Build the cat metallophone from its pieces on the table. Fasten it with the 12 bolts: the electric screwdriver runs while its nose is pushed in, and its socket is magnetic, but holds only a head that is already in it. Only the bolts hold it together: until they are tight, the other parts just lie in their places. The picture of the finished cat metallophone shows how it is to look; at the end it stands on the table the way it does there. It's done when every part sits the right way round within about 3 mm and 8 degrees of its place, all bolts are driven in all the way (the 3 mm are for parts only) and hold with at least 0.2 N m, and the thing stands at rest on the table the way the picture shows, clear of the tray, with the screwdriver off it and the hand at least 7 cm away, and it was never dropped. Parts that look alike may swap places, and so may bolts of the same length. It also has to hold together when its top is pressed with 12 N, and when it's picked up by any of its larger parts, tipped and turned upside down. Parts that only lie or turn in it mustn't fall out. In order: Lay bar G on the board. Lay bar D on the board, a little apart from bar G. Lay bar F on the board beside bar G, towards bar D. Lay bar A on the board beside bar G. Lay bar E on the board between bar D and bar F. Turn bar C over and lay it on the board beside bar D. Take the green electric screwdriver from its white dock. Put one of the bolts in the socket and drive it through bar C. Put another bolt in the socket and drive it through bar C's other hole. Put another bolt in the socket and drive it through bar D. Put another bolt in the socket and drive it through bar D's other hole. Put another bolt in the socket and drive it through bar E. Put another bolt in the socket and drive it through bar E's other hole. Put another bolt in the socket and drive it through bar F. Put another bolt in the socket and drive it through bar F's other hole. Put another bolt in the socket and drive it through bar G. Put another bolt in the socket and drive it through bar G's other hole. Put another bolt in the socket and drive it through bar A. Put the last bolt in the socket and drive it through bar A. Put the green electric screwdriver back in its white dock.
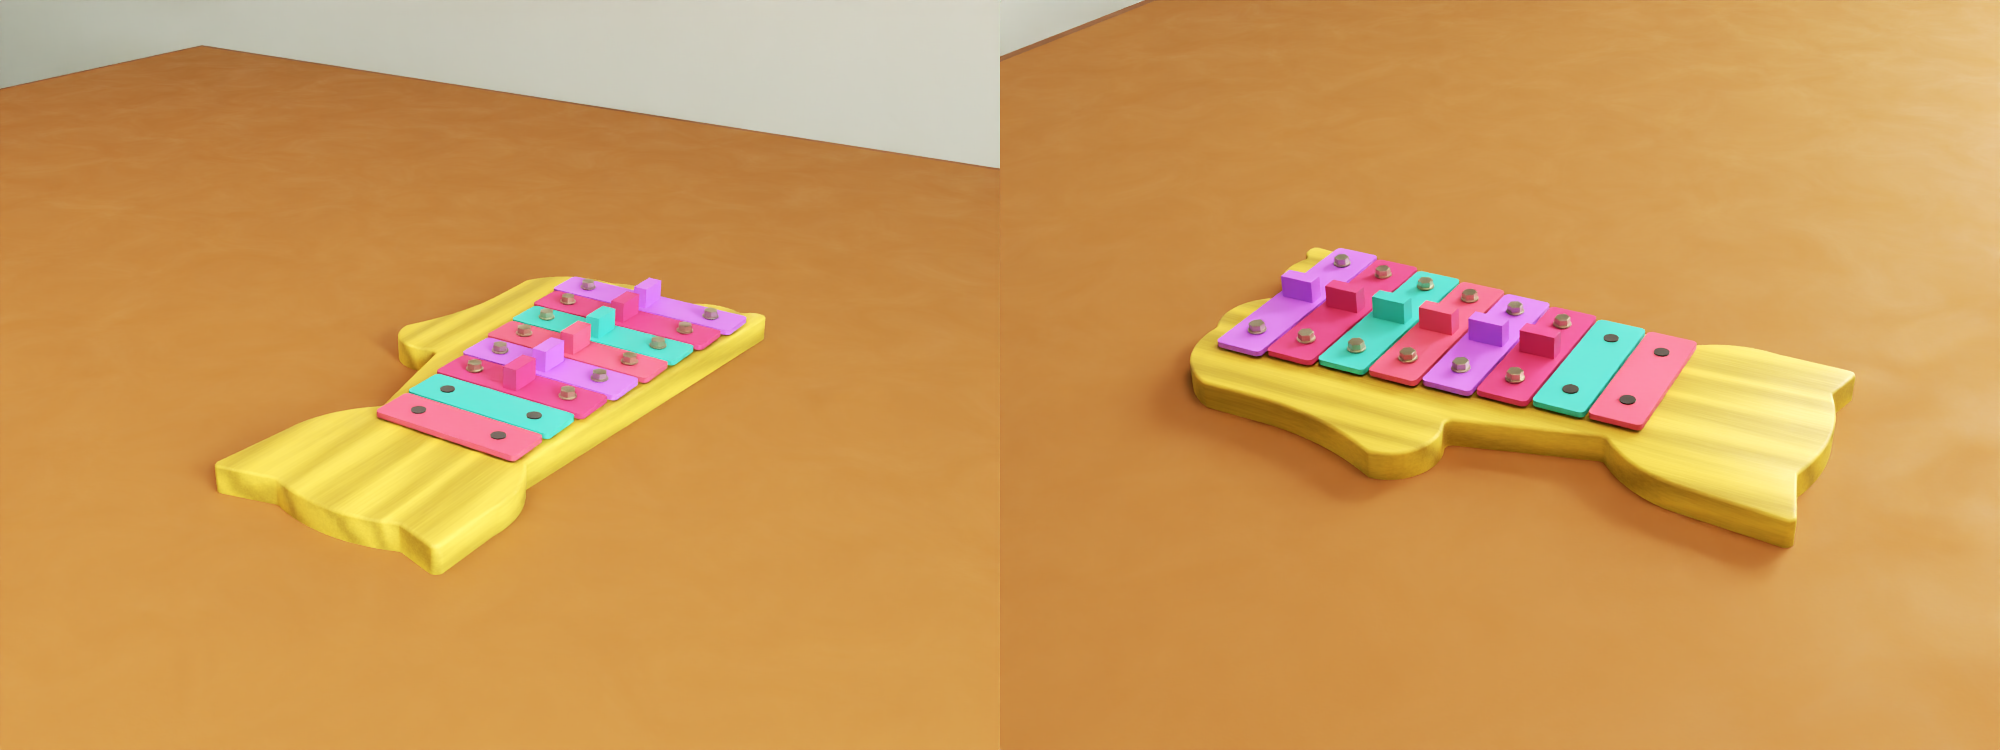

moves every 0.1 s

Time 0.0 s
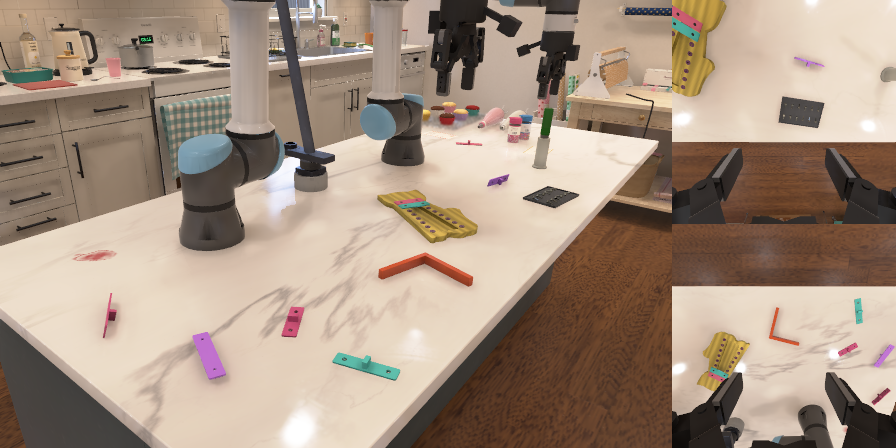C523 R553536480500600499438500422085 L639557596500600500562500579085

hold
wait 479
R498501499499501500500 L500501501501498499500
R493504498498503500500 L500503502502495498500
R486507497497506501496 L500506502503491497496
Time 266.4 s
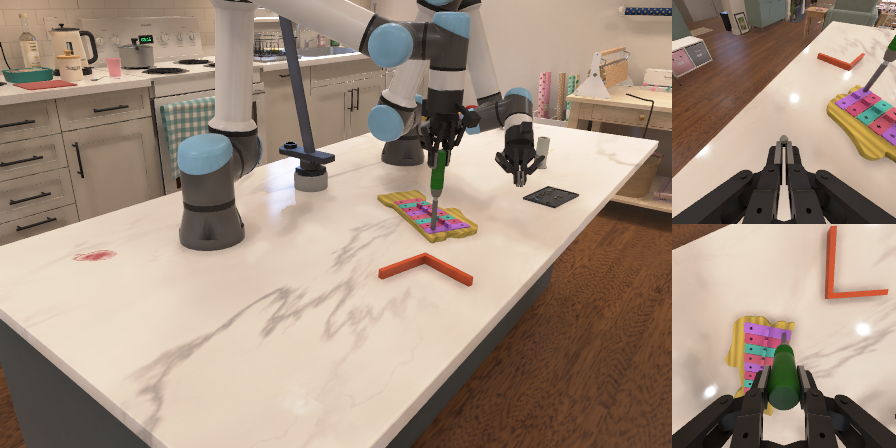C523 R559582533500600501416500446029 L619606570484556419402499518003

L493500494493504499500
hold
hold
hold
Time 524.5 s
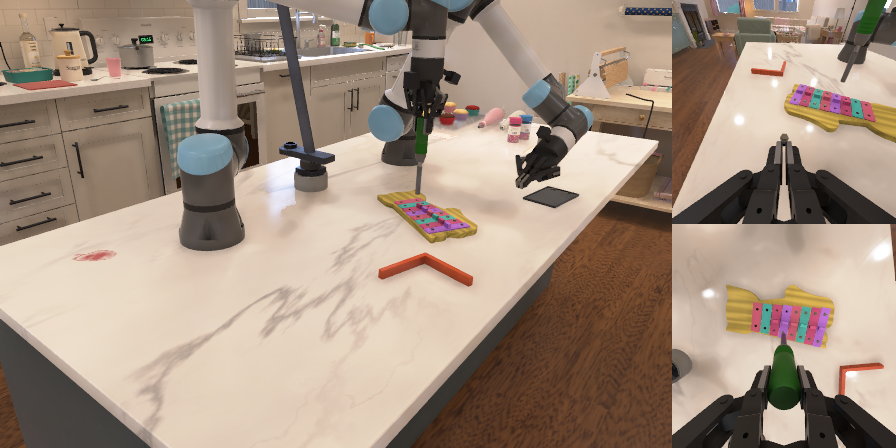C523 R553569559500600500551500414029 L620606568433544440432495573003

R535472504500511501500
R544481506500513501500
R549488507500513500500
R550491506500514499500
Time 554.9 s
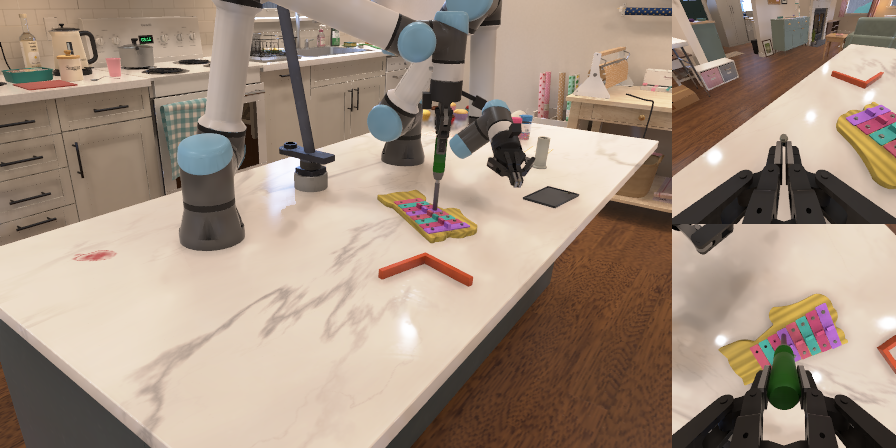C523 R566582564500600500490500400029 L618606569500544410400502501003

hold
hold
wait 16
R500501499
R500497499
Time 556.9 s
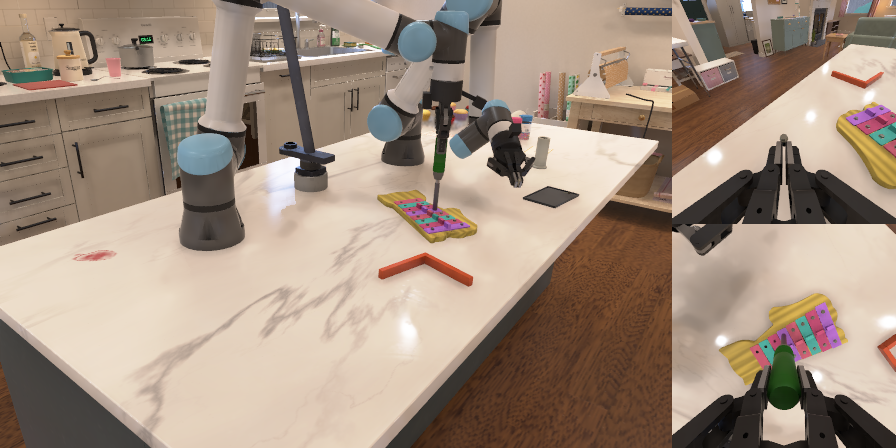C523 R566582564500600500490500401029 L618606569500544410400502501003

R500495499
R500491500
R500483500
R501477501
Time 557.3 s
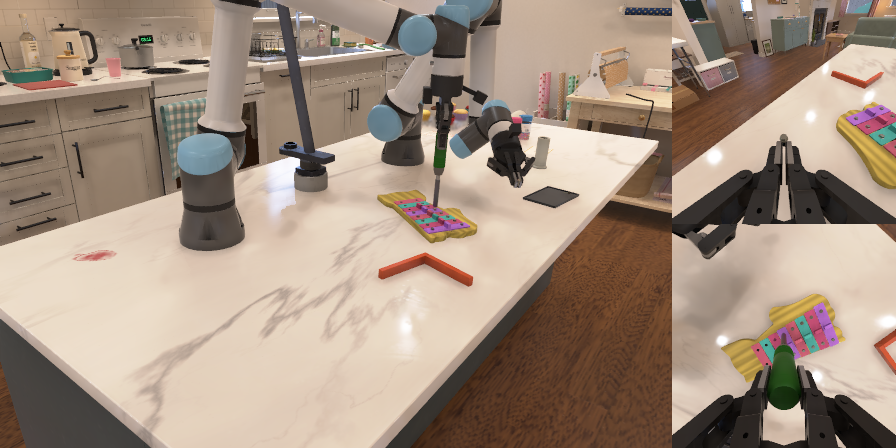C523 R566578564500600500490500401029 L618606569500544410400502501003

R504470501
R509464501
R521463501
R534467500
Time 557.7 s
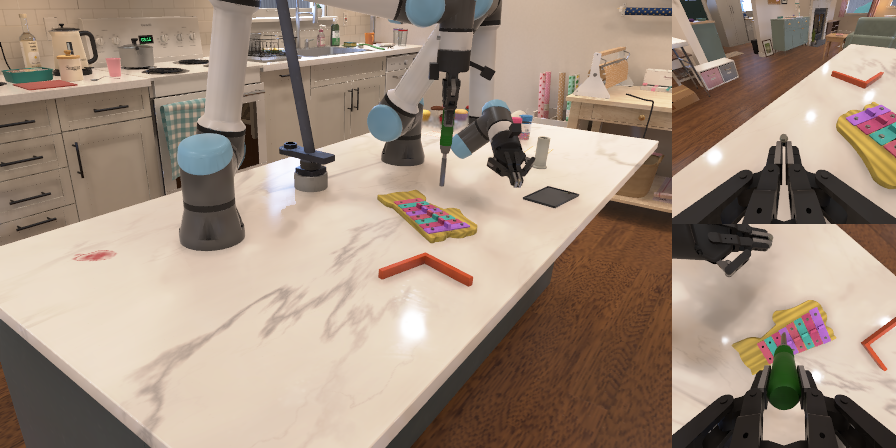C523 R569565565500600500490500401029 L618606569500544410400502501003

R543476501
R547484502
R549488501
R550488500
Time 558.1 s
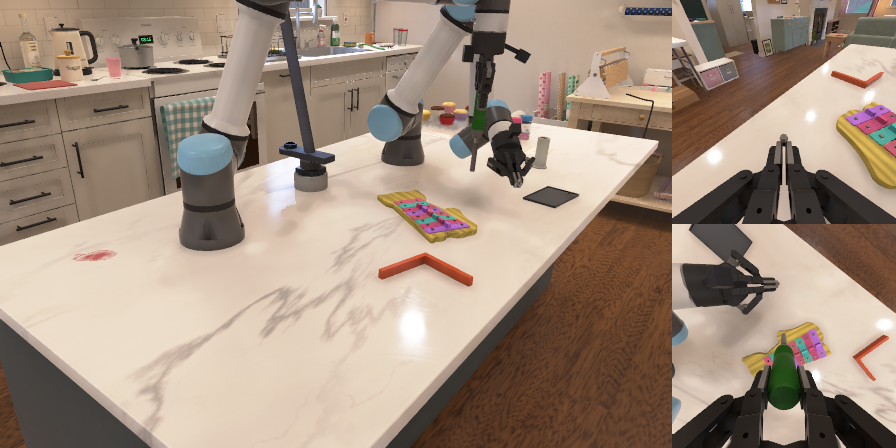C523 R590555565499600499490499401029 L618606569500544410400502501003

R549488500
R547489500
R546495500
R542503500
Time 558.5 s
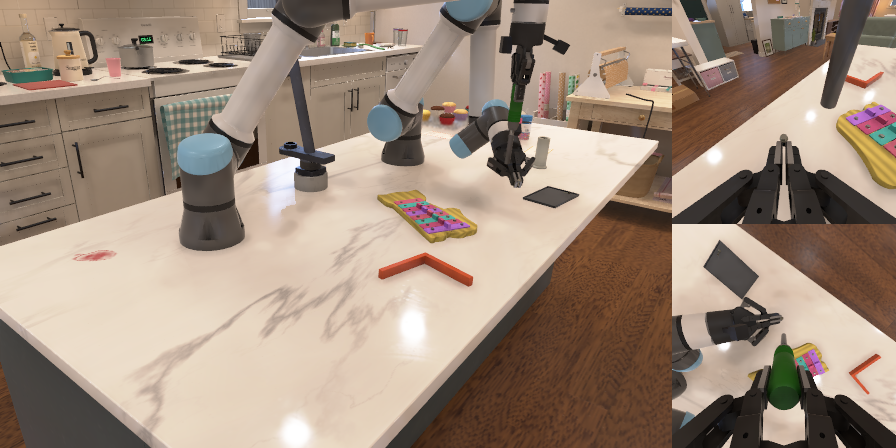C523 R609551565499600499490499401029 L618606569500544410400502501003

R528513500
R510519500
R502516501
R500511501
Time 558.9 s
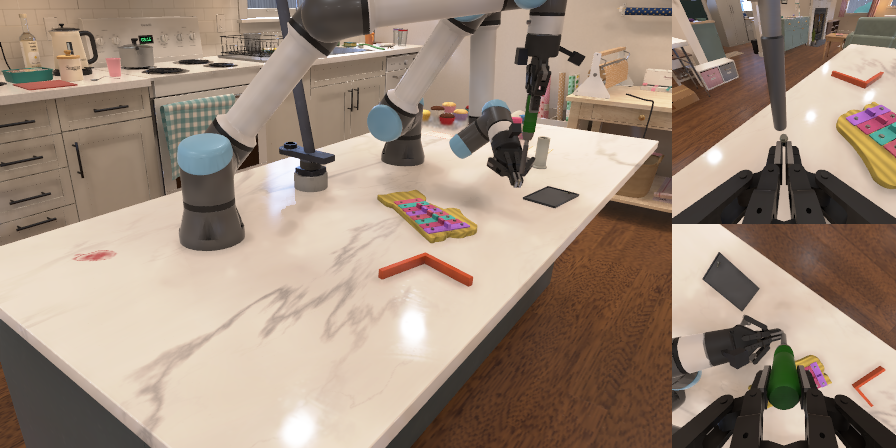C523 R618558566499600500490500401029 L618606569500544410400502501003

R499504500
hold
hold
hold
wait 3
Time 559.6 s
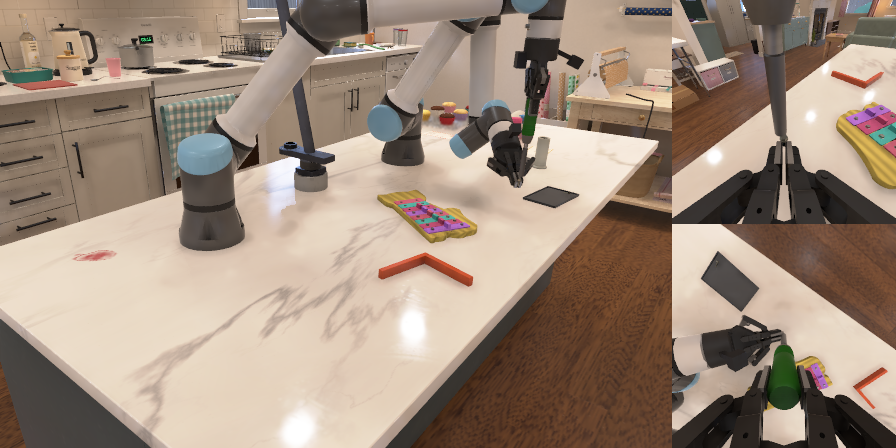C523 R618559566500600500490500401029 L618606569500544410400502501003

hold
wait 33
R499502500
R498504500500501500500
R499504500
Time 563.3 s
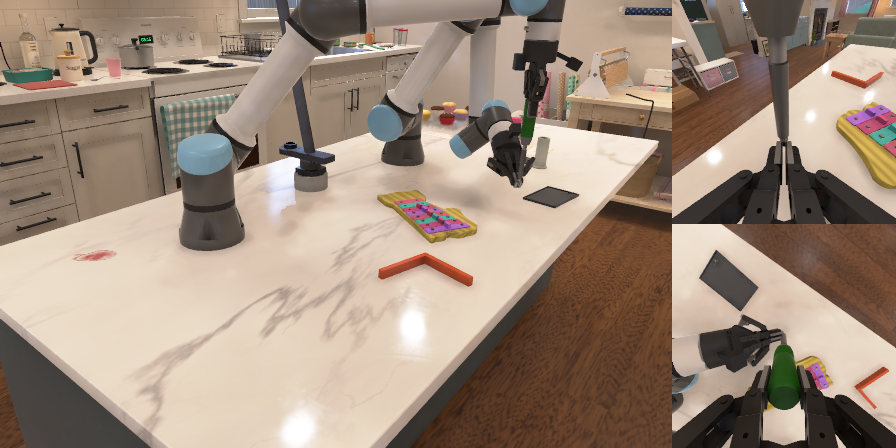C523 R618560566500600500489500401029 L618606569500544410400502501003

R500503500
R500502501
R499501502
R500501501
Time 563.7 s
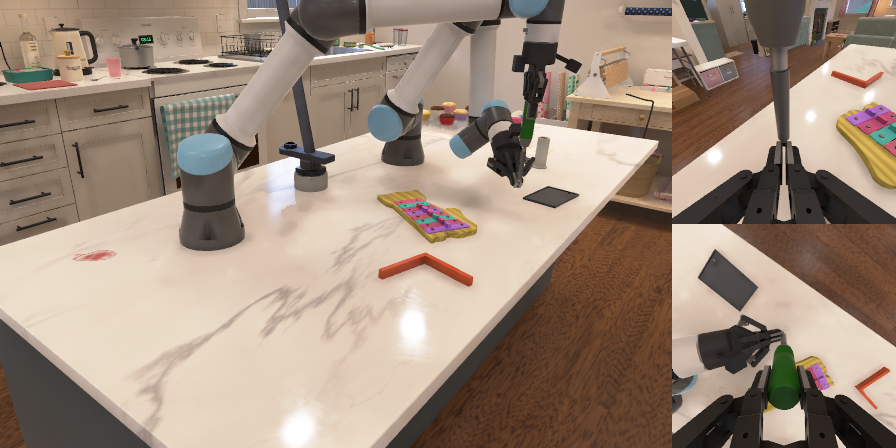C523 R618561566500600499489499401029 L618606569500544410400502501003

R500502499
hold
hold
hold
hold
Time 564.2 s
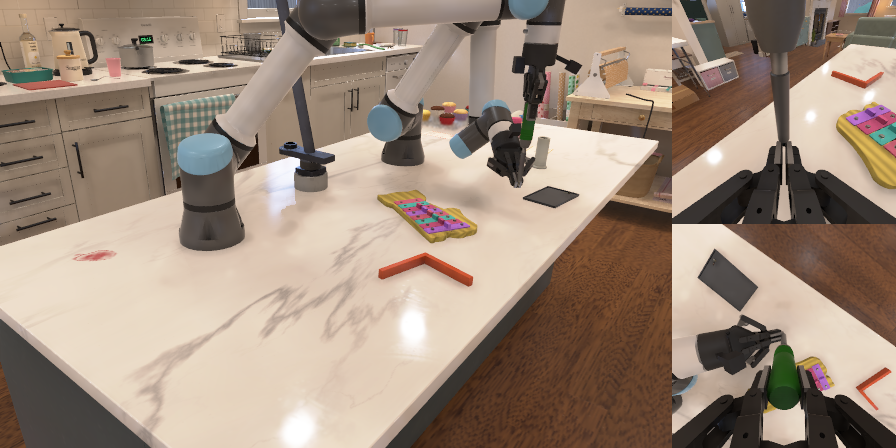C523 R618562566500600500489500401029 L618606569500544410400502501003

hold
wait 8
L500500500500500500506
hold
hold
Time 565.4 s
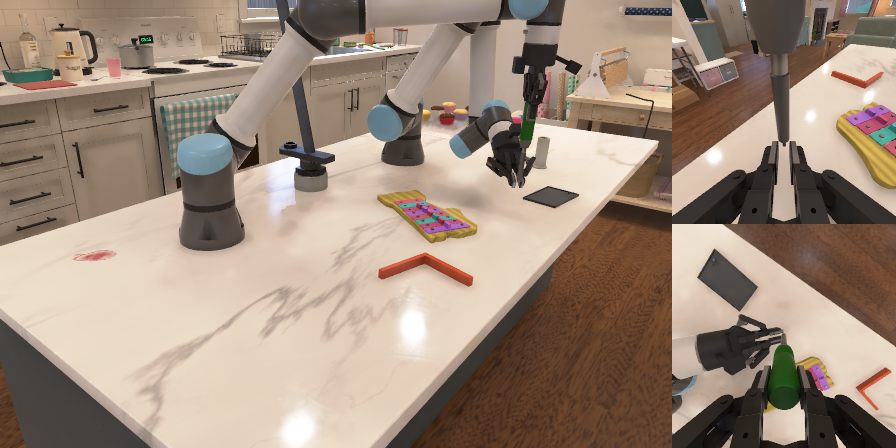C523 R618562566500600500489500401029 L618606569500544410400502501012

hold
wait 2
L500499502
L500496508
R500497500 L501494514501502499500
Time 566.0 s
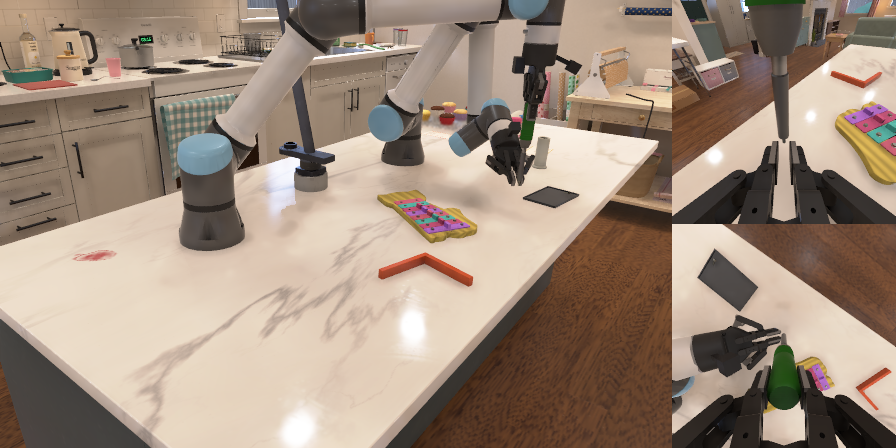C523 R618562566500600500489500401029 L618605572500544410400503502012

R500491500 L505493519503506497500
R495487500 L509494521504511494500
R482490500 L511497516505514492500
R469495500 L511500510506515492500
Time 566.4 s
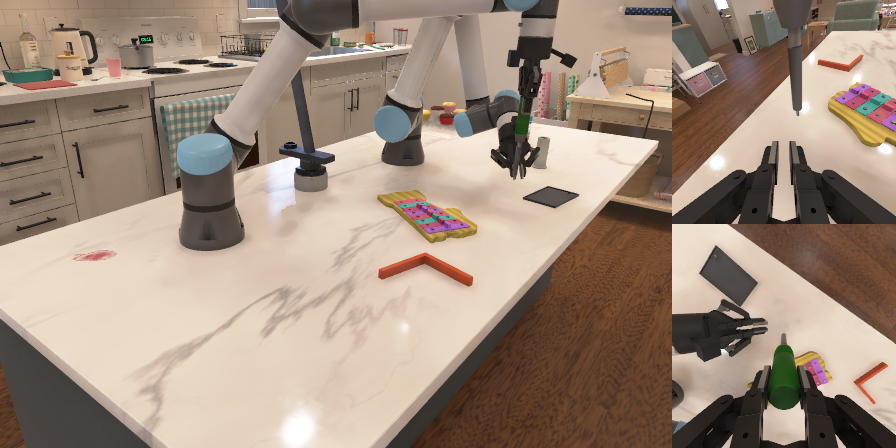C523 R612558565500600500489500401029 L622603579489549414403512519012

R458500500 L511501508507515492500
R451504499 L512501508507515491500
R450505499500500500500 L512502508507515491500
R450505499 L512502509508516491500
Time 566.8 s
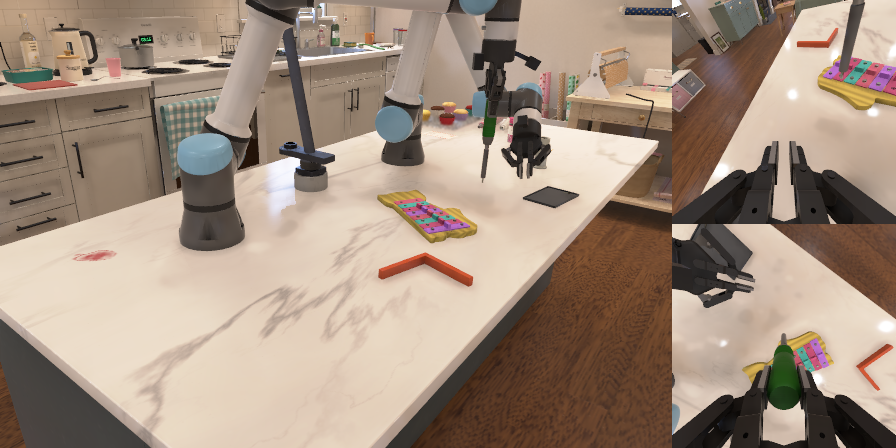C523 R591560565501600500489500401029 L627604582477559422412521542012

R450504500 L511501509508515492500
R450504501 L512501508507515492500
R449504501 L513502508507516491500
R449505501 L513502508507515491500
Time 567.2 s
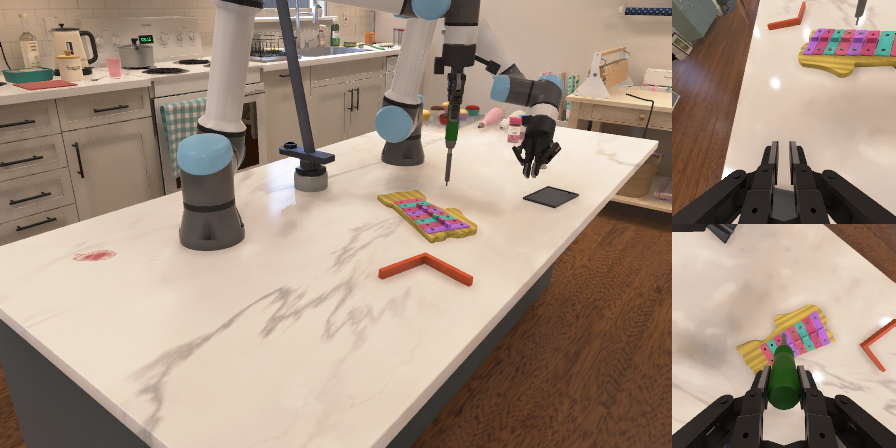C523 R571562565501600500489500401029 L632605586469568433426526562012

R450506500 L512502508506515491500
R454510500 L512503508506515491500
R464519499 L512503508507515491500
R476526499 L512503508507515492500
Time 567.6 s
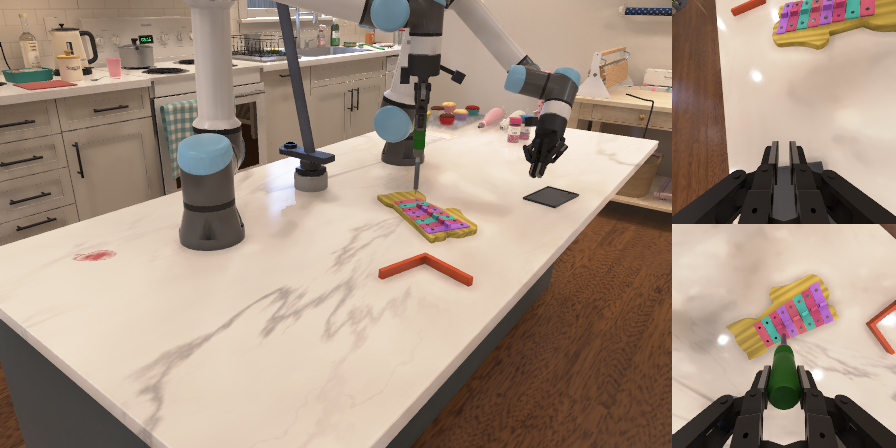C523 R551570565500600500489500401029 L638606590465579450449529581012

R488524500 L513502508506516492500
R498517500 L513502509506515491500
R501511500 L513502508506515491500
R501507500 L513502508506515491500
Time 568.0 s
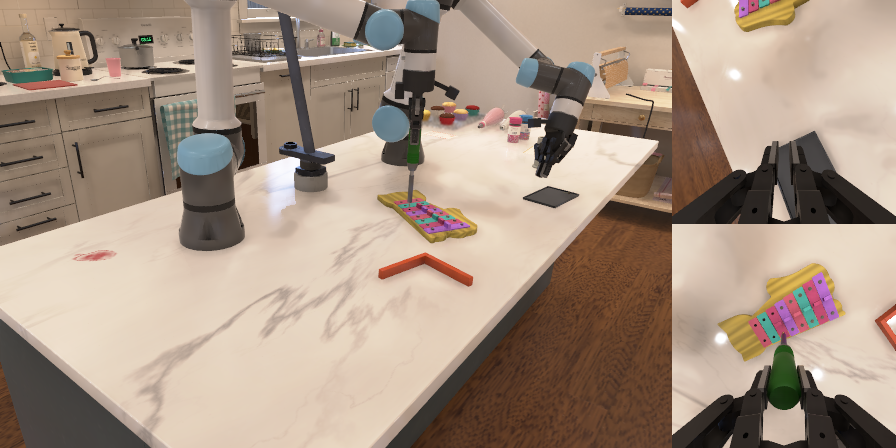C523 R549577565500600500489500401029 L643607594465587465473526593012

L513501508506515491500
L513501508507516491500
L513502508507515491500
L514502508506515491500
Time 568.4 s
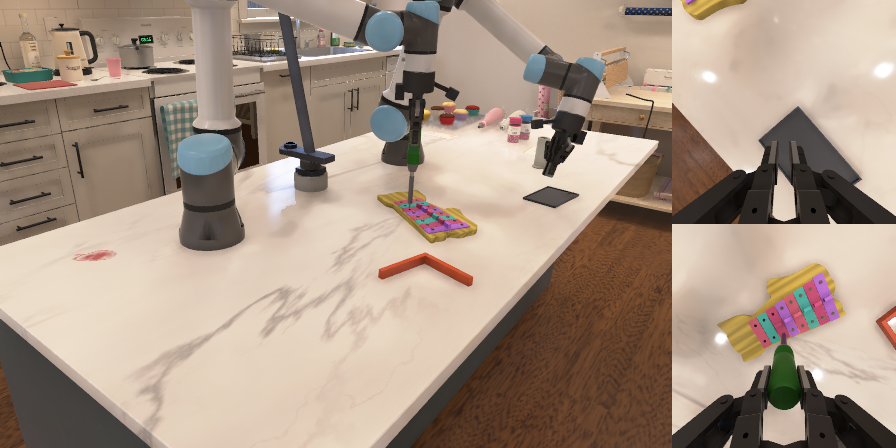C523 R549577565500600500489500401029 L649608597471594481498519598012

L513502508506515492500
L513502509506515492500
L513501509506516491500
L513501508506516491503
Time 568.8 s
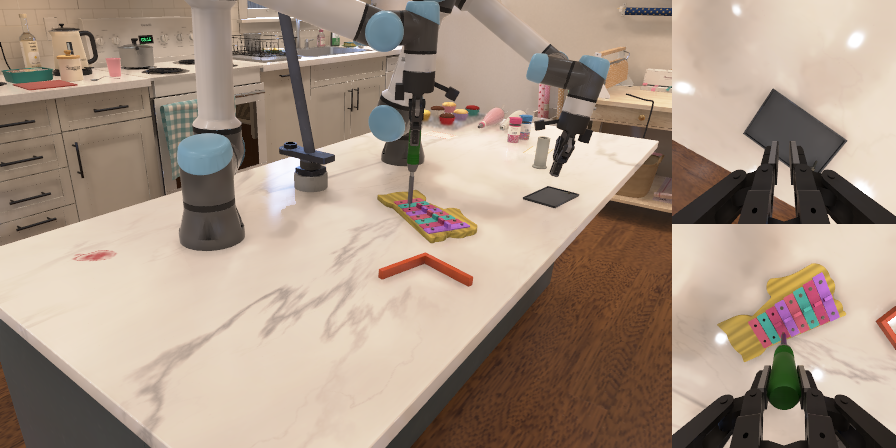C523 R549577565500600500489500401029 L654608601479598493521511597012

L513502508506515491500
L514503508506515491500
L514503508506515491500
L514504509506515491503
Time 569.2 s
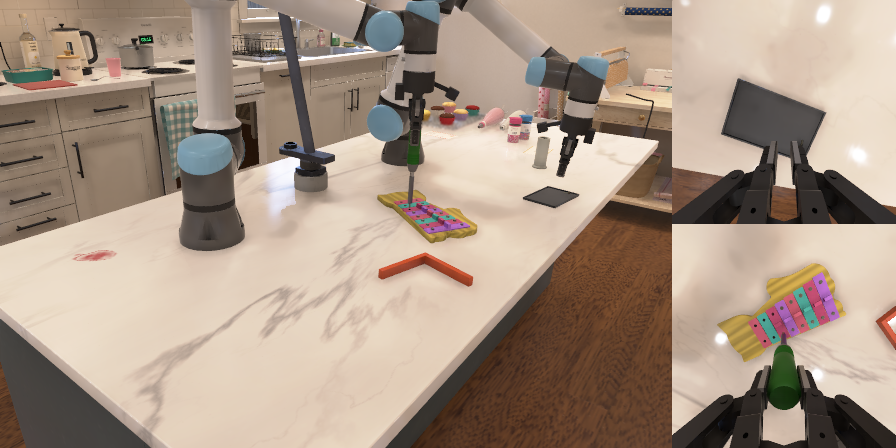C523 R549577565500600500489500401029 L661610605493600507546497589015

L514508509506515491496
L514514509505514491500
L511522508504510494500
L508525506502506496500
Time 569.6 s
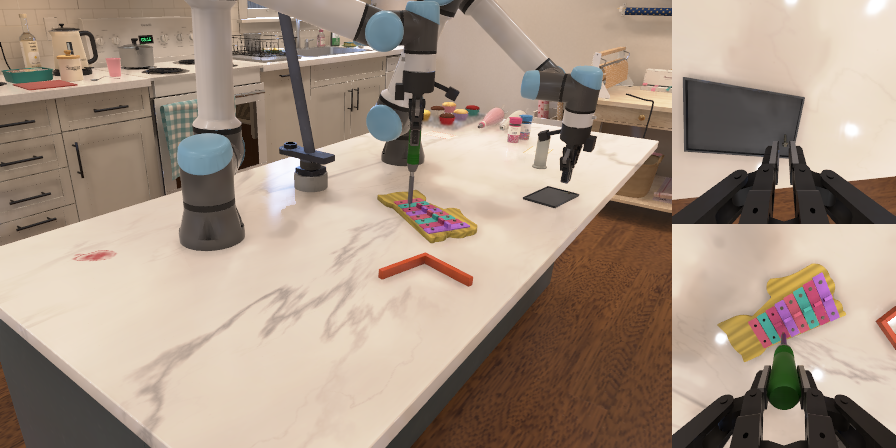C523 R549577565500600500489500401029 L667617609505599514561486578011

L503521504501502498500
L501512502
L500505501
L500502500
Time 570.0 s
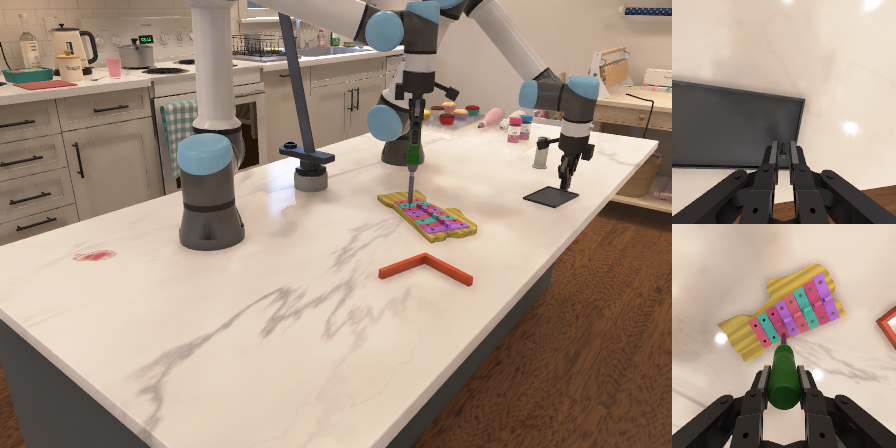C523 R549577565500600500489500401029 L667621610507599514561485578011

hold
hold
hold
hold
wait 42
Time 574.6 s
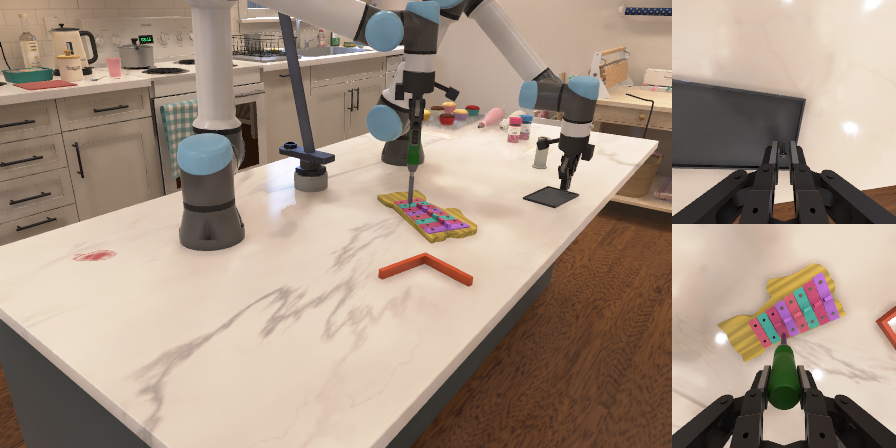C523 R549577565500600500489500401029 L667622610507599514561485578011

R500500501 L500502500
R501500501 L499504500
R501500500 L499504500
R500500500 L500504500
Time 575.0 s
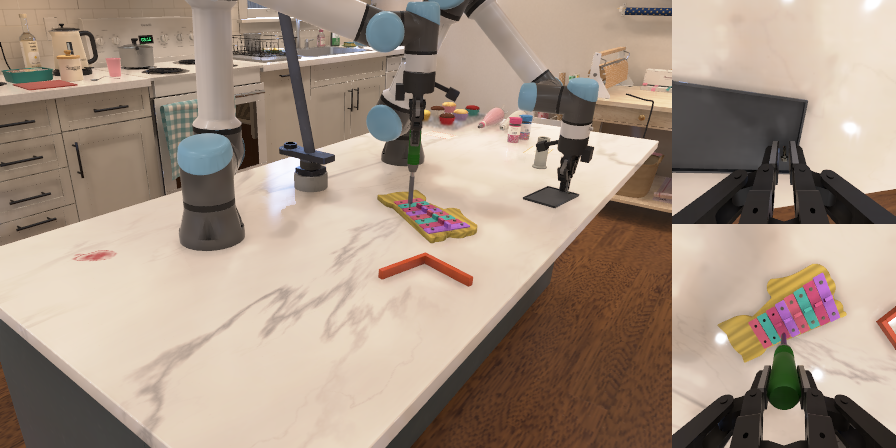C523 R549578565500600500489500401029 L667623610507599514561485578011

R500501500 L500504501
L500503501
hold
R500500500 L500501500
hold
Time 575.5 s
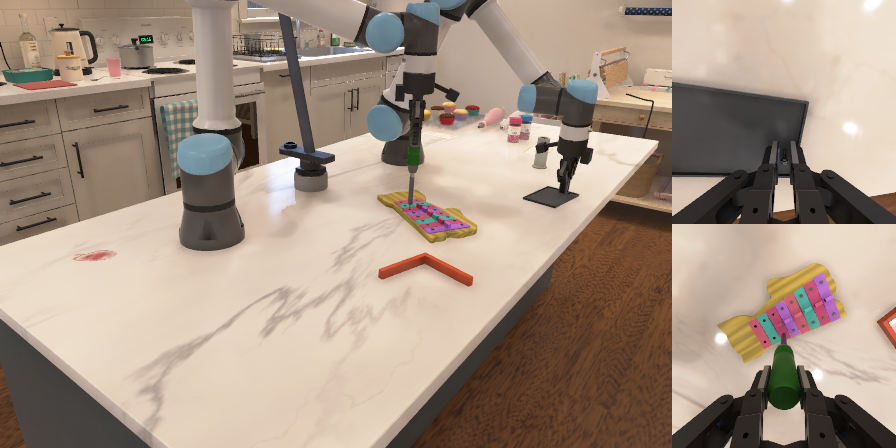C523 R549578565500600500489500401029 L667624610507599514561485578011

L500501500500500500495
R500500500 L500501500500500500495
R500501500 L500501500500500500494
R500502500
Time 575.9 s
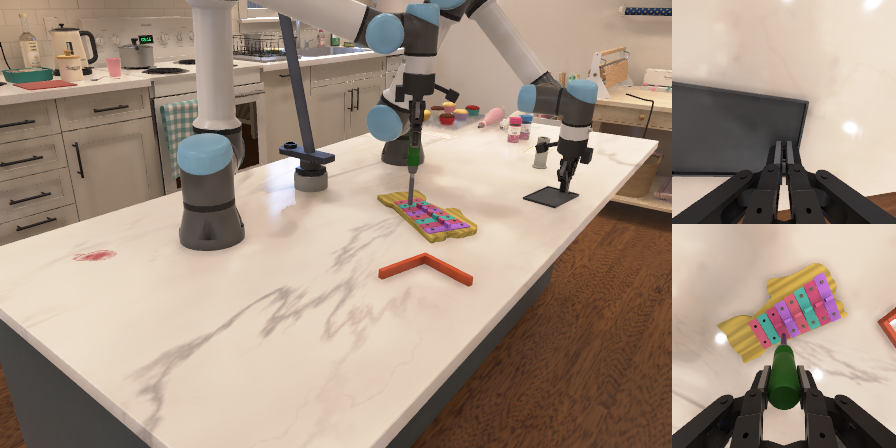C523 R549579565500600500489500401029 L667624610507599514561485578003

hold
hold
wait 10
L500501500500501501500
R500501501 L499501499497501503500
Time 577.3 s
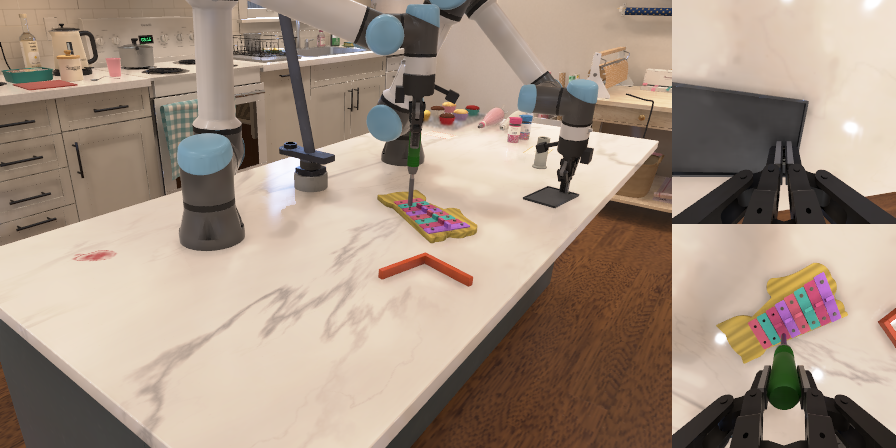C523 R549579565500600500489500401029 L667624610506599513562486577002

R499502501 L498500498494501505500
L498500498492502507500
R500501500 L499499498492502506514
R500501500 L499499499495501504503
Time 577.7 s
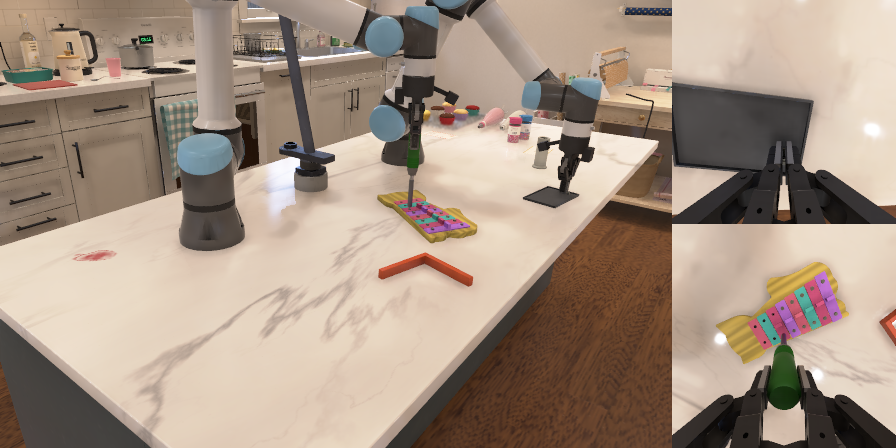C523 R549580565500600500489500401029 L667624609498600503564499577014

R500501500 L499500499
R500501500 L500501499
L500502500
R500501500
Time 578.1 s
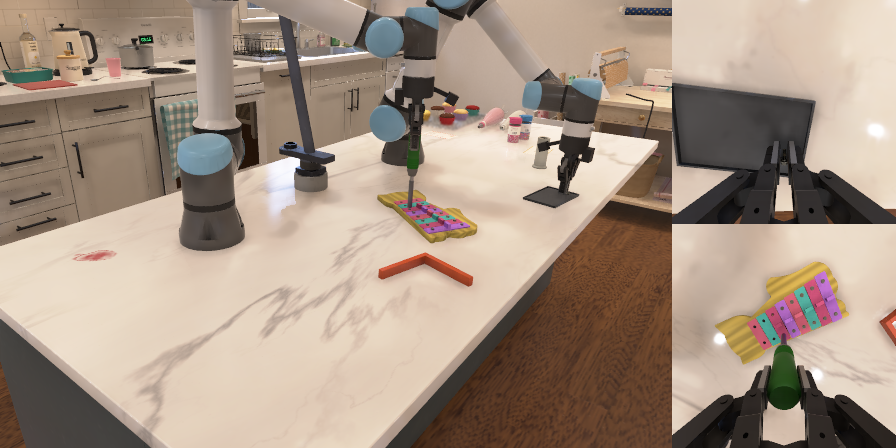C523 R549580565500600499489499401029 L666624609497600502564500577008

L500501500
hold
L500500500500500500492
hold
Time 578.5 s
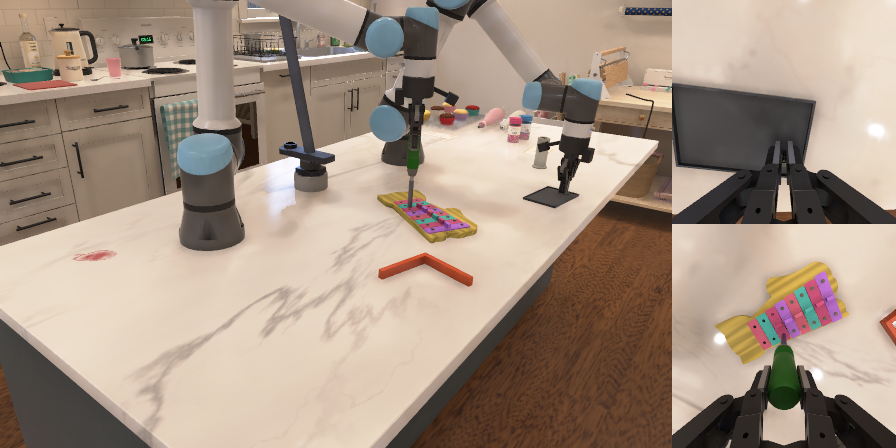C523 R549580565500600499489499401029 L666624609497600502564500577003

hold
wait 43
R500502500 L500495500
R501503500 L499487501
R500505500 L498476499499501500500
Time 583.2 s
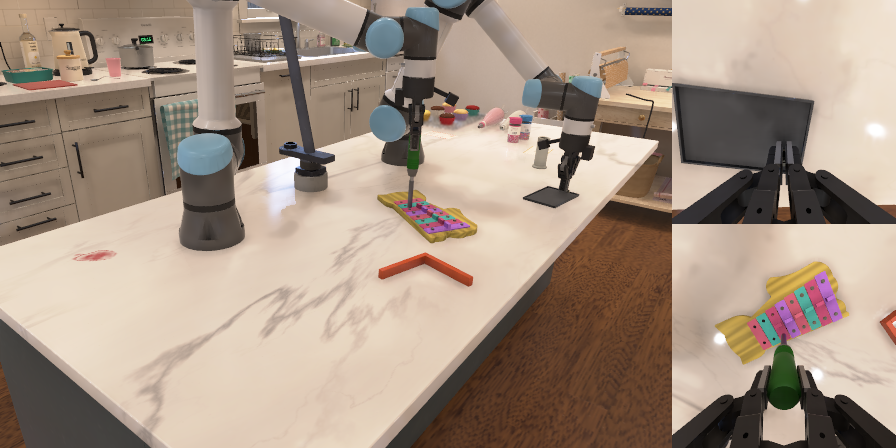C523 R549581565500600499489499401029 L666622609497600502564500577003

R500505500 L495468497498502500500
R500505500 L490468492494504498500
R500505500 L485474486489507496500
L482483484487509496500
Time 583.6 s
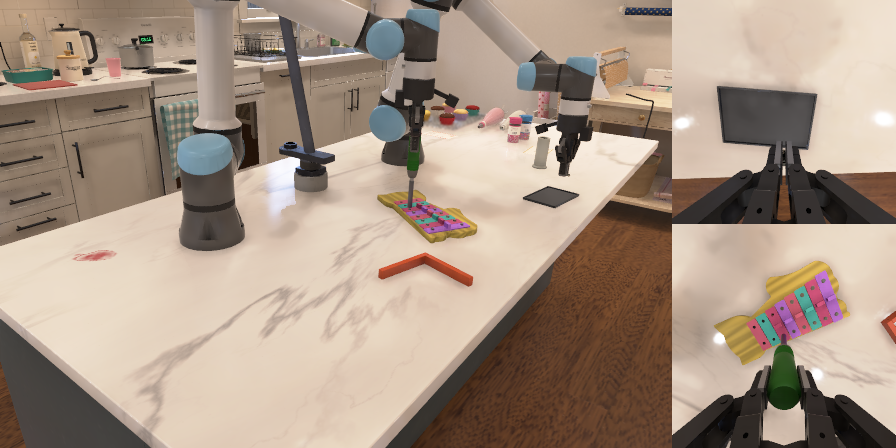C523 R549581565500600500489500401029 L663610606500600495568504573003

R500504500 L482492484486509496500
L482498484485509496500
R500504500 L482501484485510495500
L483501484485510495500
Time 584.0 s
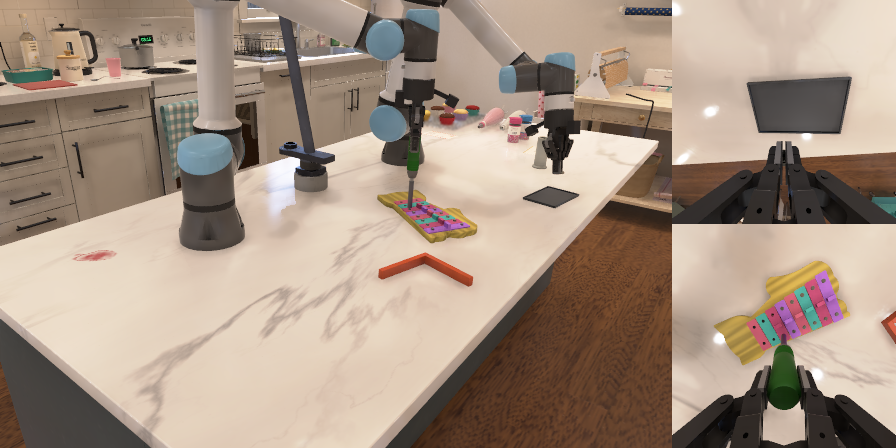C523 R549582565500600500489500401029 L654607598505596472579513559003

R500505500 L483500485485509495500
L482500485485509496500
L481501485485509496500
L481501485486510495500
